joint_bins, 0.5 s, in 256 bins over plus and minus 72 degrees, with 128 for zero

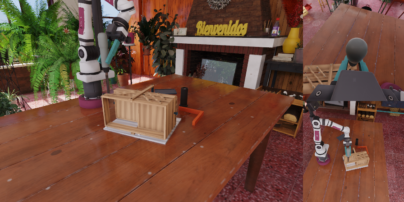R joints -11 1 117 -67 78 85, 332 -94 295, 17 -62 -77, -97 -26 0, 29. Camera 954 -446 395, -67 65 -36, 69 72 -1

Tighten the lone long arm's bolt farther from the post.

128 128 128 128 127 128 1
